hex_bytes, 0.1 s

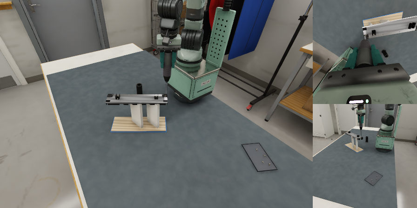R 50 350 687, 0 100 0, -100 0 -1, 37. Camera 1482, 0 65 76, 100 0 0

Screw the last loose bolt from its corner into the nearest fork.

7F87DF834800800800FE3
